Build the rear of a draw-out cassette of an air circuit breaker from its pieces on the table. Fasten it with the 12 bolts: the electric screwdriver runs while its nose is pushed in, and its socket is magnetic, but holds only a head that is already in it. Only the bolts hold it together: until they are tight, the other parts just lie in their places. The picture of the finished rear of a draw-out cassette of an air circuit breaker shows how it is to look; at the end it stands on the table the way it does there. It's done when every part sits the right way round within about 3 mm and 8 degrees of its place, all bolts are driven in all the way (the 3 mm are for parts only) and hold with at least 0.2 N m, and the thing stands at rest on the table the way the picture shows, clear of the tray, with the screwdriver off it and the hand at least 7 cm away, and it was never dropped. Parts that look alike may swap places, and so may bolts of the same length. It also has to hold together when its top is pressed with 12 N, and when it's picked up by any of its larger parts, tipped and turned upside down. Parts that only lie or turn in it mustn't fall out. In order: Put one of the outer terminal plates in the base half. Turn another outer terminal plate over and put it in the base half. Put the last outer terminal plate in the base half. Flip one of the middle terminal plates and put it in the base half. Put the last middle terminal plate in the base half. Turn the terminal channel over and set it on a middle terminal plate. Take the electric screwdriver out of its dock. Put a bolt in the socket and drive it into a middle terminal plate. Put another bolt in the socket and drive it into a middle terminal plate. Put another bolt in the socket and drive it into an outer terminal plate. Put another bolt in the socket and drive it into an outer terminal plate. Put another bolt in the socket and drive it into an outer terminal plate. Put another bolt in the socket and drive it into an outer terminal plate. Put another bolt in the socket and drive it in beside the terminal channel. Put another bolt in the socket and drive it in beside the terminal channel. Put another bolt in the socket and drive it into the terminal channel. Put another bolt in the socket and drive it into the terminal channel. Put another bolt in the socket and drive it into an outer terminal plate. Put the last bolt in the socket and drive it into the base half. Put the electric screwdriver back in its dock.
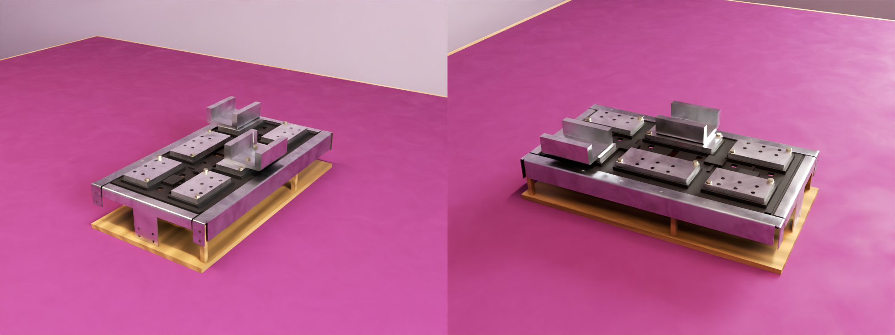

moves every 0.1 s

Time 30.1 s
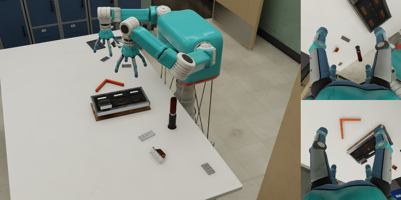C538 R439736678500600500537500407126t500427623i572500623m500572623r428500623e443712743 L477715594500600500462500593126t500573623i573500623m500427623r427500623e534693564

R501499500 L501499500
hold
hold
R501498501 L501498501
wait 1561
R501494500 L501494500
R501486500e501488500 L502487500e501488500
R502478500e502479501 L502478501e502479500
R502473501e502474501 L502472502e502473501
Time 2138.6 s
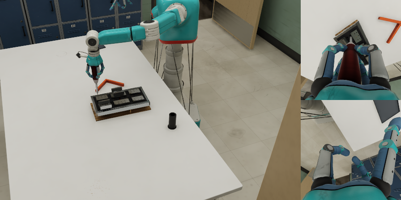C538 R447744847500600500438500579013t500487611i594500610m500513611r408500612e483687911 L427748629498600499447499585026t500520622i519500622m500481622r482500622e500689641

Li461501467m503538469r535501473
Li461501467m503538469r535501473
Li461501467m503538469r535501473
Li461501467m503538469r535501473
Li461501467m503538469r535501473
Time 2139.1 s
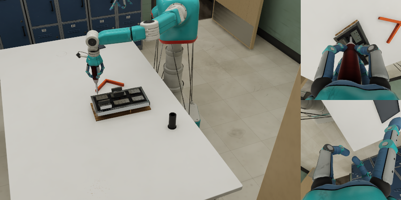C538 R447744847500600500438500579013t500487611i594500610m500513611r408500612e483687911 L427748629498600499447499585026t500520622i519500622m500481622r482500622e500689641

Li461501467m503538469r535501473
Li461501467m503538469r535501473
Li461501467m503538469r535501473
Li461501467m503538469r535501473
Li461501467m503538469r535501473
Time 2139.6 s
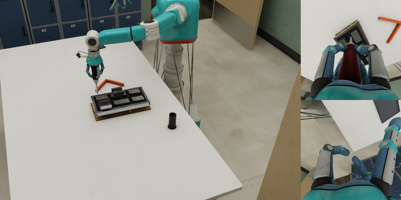C538 R447744847500600500438500579013t500487611i594500610m500513611r408500612e483687911 L427748629498600499447499585026t500520622i519500622m500481622r482500622e500689641

Li461501467m503538469r535501473
Li461501467m503538469r535501473
Li461501467m503538469r535501473
Li461501467m503538469r535501473
Li461501467m503538469r535501473
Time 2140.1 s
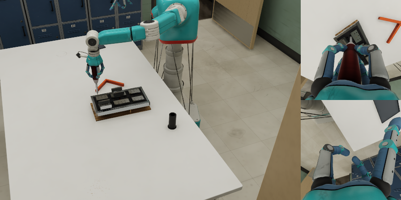C538 R447744847500600500438500579013t500487611i594500610m500513611r408500612e483687911 L427748629498600499447499585026t500520622i519500622m500481622r482500622e500689641

Lt501471480i461501467m503538469r535501473
Lt501471480i461501467m503538469
Li461501467m503538469
Li461501467m503538469
Lt501471481i461501467m503538469
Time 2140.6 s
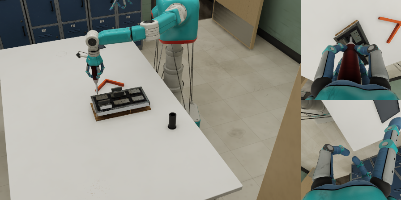C538 R447744847500600500438500579013t500487611i594500610m500513611r408500612e483687911 L427748629498600499447499585026t500520622i519500622m500481622r482500622e500689641

Lt501471481i461501467m503538469
Lt501471481i461501467m503538469
Li461501467m503538469
Li461501467m503538469
Li461501467m503538469
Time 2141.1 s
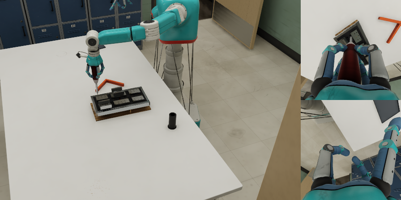C538 R447744847500600500438500579013t500487611i594500610m500513611r408500612e483687911 L427748629498600499447499585026t500520622i519500622m500481622r482500622e500689641

Li461501467m503538469
Li461501467m503538469r535501474
Li461501467m503538469
Lm503538469
Lm503538469
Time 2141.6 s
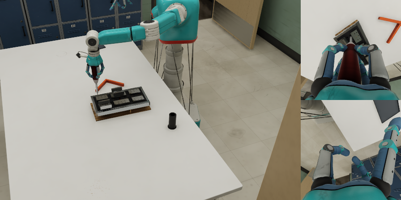C538 R447744847500600500438500579013t500487611i594500610m500513611r408500612e483687911 L427748629498600499447499585026t500520622i519500622m500481622r482500622e500689641

Lm503538469
Lm503538469
Lm503538469
Lt501471481m503538469
Lt501471481m503538469
